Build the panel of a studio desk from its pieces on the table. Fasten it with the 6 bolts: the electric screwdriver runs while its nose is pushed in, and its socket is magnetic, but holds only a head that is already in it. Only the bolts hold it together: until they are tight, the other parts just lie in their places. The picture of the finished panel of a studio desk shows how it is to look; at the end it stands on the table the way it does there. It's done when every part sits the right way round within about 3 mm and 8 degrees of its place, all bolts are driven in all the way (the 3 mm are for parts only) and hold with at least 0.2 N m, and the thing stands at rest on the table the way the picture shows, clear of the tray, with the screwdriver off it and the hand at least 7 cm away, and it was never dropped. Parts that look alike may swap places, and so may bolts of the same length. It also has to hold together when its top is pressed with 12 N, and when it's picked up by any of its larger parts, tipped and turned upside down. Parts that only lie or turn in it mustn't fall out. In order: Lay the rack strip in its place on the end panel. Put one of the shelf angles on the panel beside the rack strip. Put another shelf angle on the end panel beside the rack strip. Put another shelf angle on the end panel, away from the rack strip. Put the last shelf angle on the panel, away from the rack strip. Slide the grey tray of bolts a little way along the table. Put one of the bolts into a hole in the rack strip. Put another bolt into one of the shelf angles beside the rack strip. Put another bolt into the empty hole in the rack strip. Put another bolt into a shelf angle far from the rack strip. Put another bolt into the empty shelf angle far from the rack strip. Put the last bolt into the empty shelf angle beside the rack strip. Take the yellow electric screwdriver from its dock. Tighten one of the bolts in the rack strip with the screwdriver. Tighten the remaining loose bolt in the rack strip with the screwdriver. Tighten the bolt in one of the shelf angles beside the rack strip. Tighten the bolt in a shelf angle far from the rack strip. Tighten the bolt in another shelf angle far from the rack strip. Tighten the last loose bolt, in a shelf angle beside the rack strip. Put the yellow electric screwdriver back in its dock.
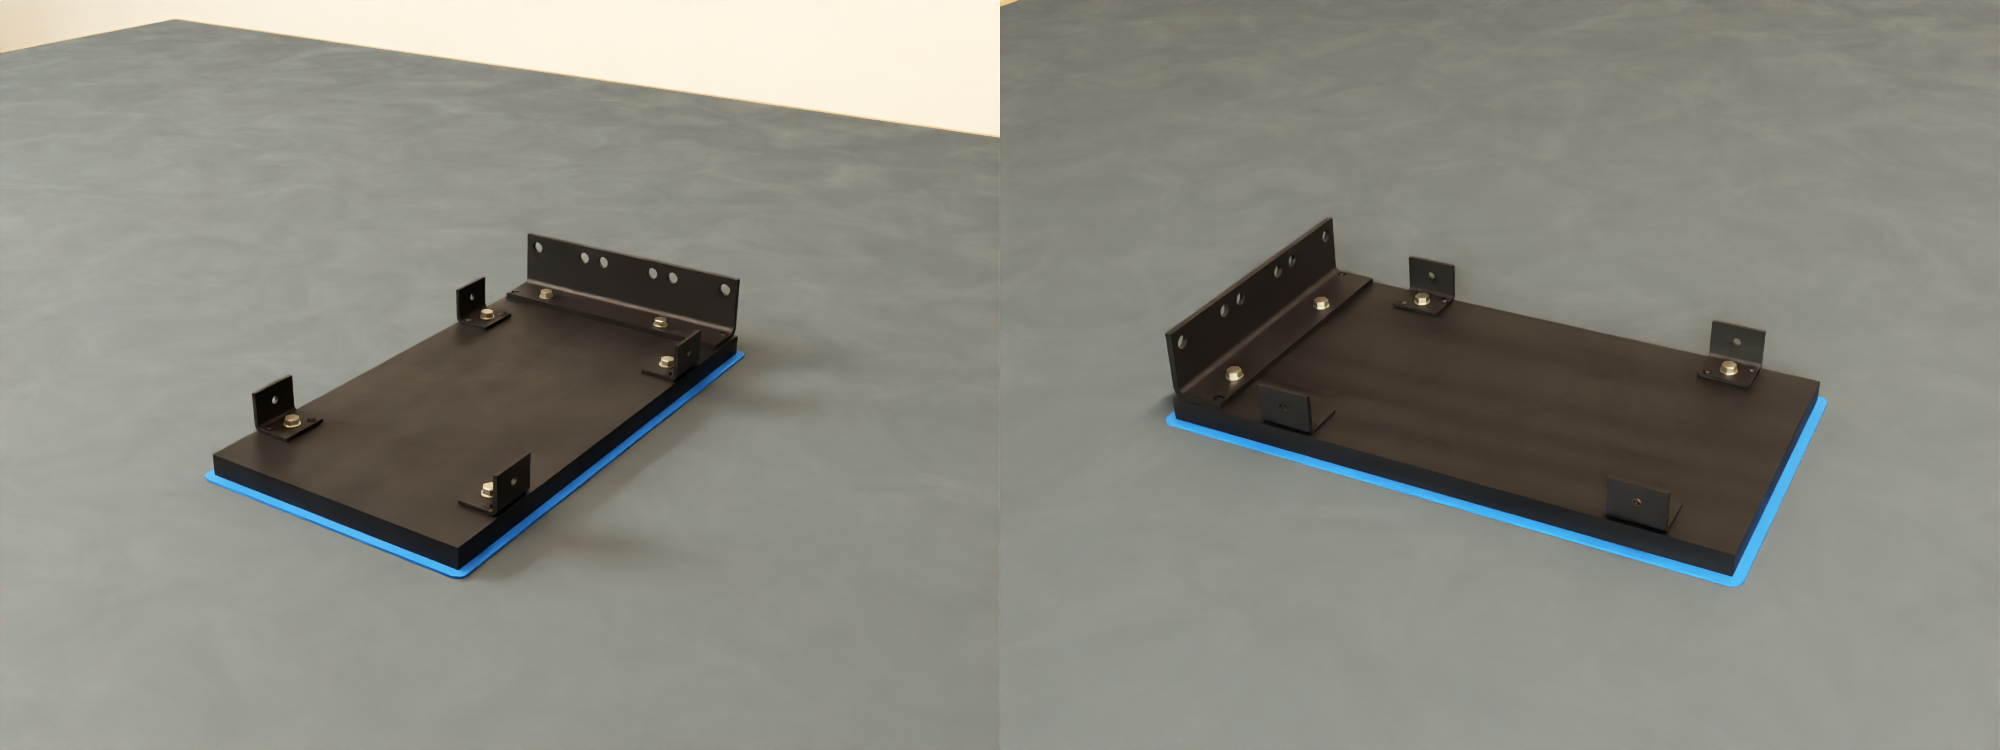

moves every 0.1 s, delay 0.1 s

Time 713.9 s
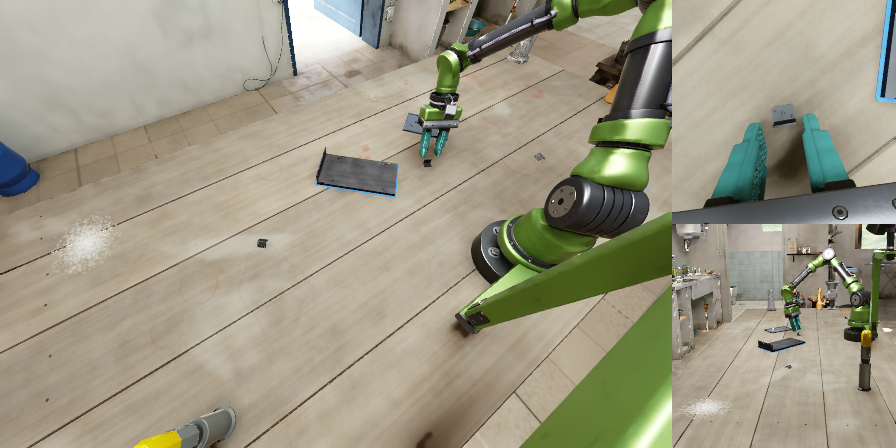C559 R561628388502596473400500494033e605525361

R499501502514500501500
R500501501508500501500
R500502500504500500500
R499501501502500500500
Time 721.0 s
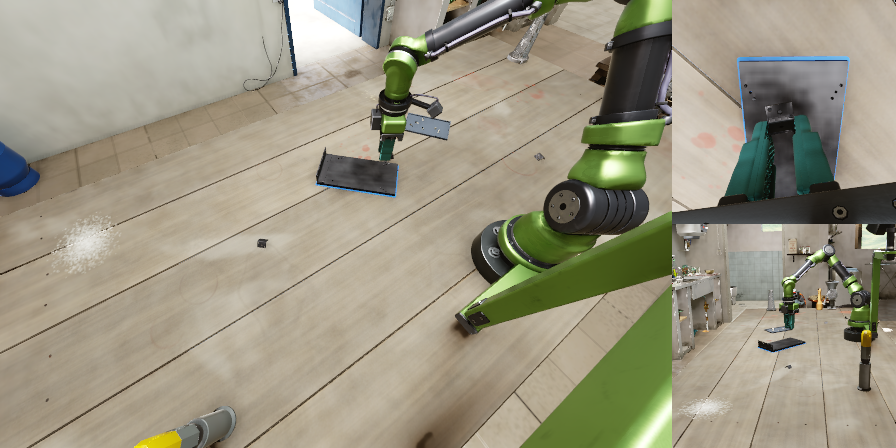C559 R523615373502600500505500400020e590521358

R475500489500471500500
R476502490500471501500
R475503490500471501500
R474503489500471501500e482513509
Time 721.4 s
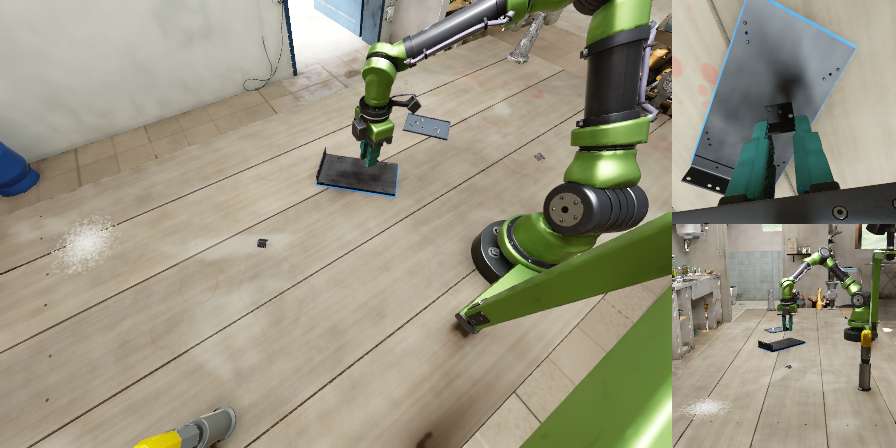C559 R512616368501600501548500412020e583525361

R475504488500471501500
R475505489500471501500
R474506489500471500500
R474508489500472500500
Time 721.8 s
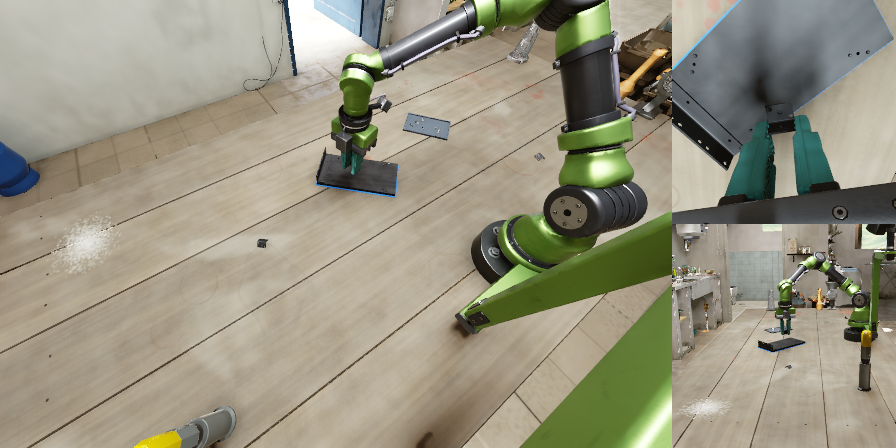C559 R501618363500600501581500442020e574530364

R476511489500474500500
R479513491500477501500
R487514494499484501500e488515505
R495513498500491500500
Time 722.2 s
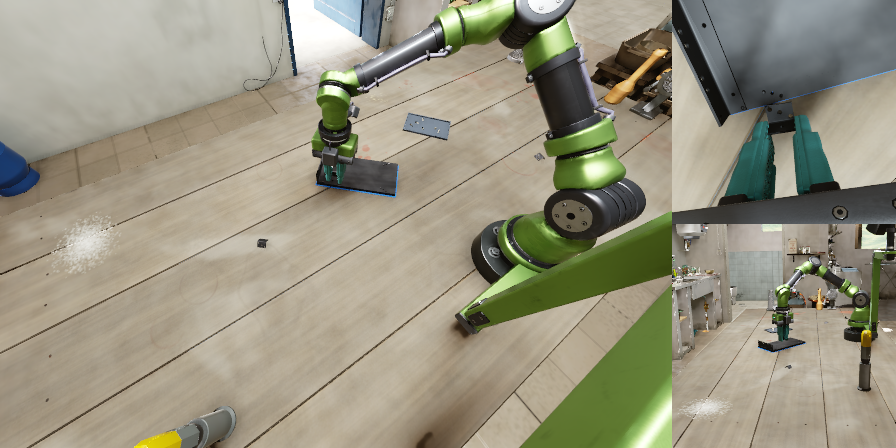C559 R491623358500600501597500475020e564536364

R499509499500496500500
R500506500500498500500
R500503500500499500500
hold
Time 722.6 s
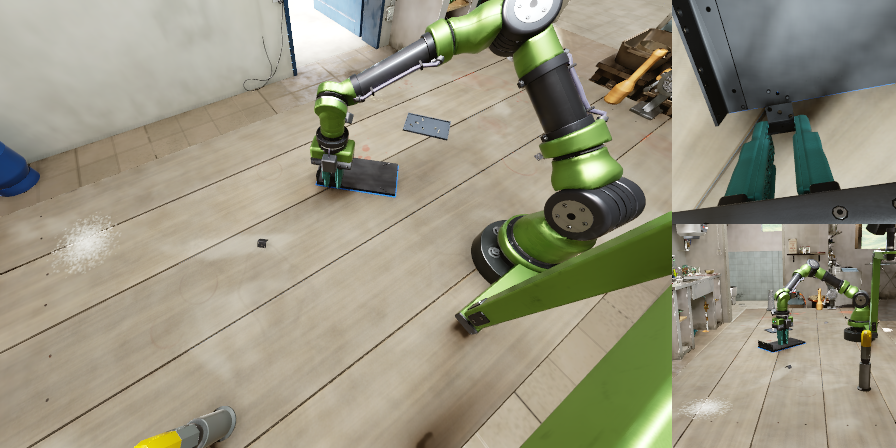C559 R491626358500600500598500482020e562540365

hold
R500500500
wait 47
R500501501
R500503502
R500505503500499500500
R500506504
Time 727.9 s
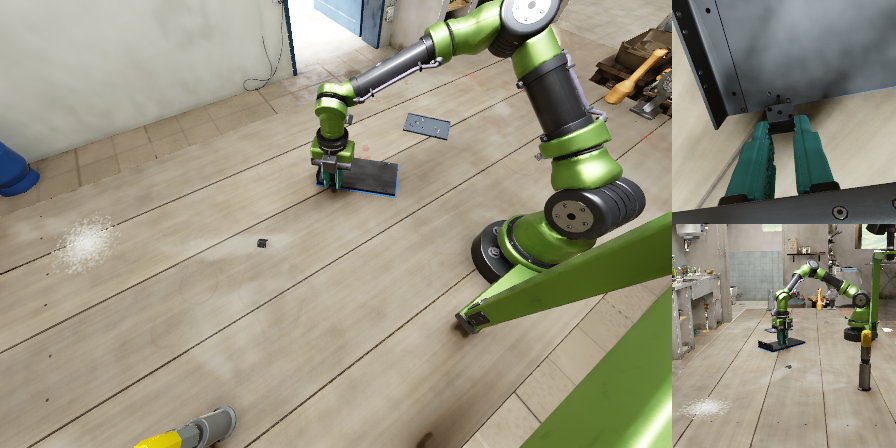C559 R491627358500600500598500482020e562540366

R501507504
R501506503
R501505502
R500503501
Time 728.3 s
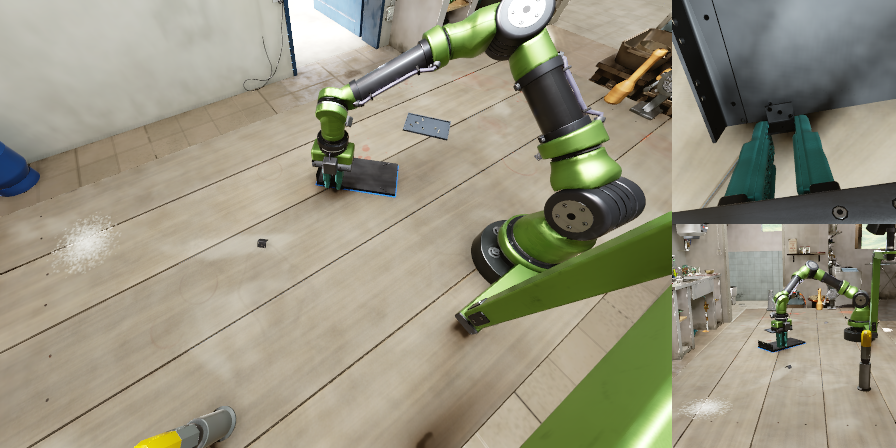C559 R491630360500600500598500483020e562542367

R500502500
hold
R500500500
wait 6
R500501500
hold
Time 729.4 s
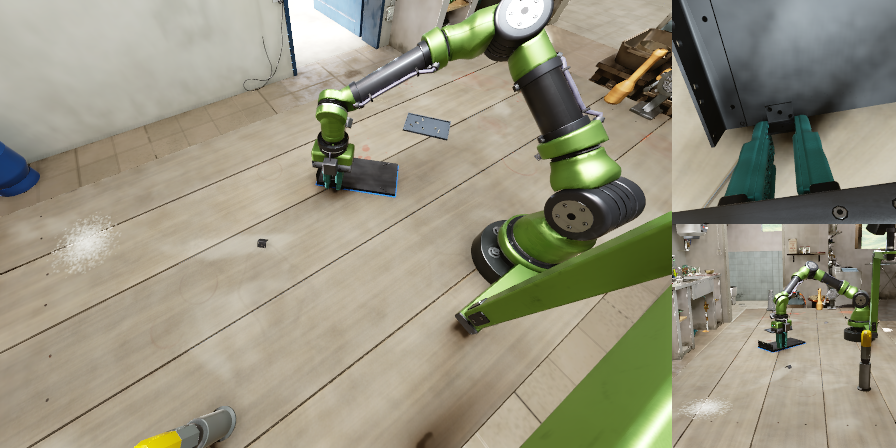C559 R491631360500600500598500483020e562542367

R501502500
hold
R500502500
R499502500
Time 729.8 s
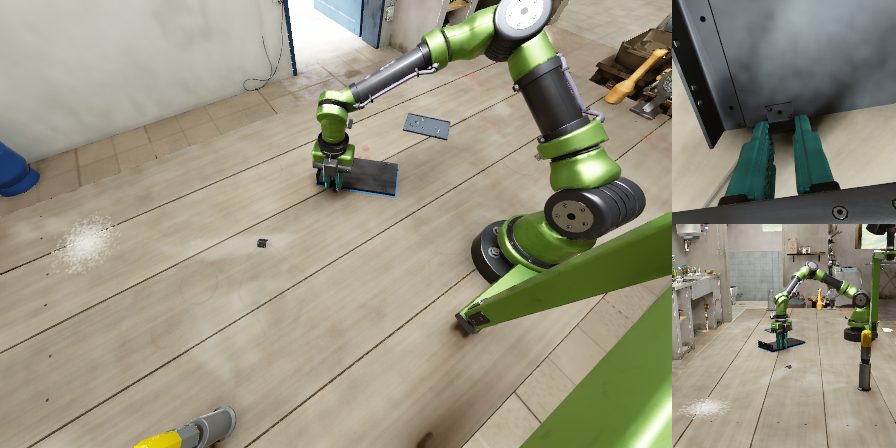C559 R491631360500600500598500483020e562542367

R500502500
R500502500
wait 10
R500501500
R500500500500500500514
R500500500500500500508
hold
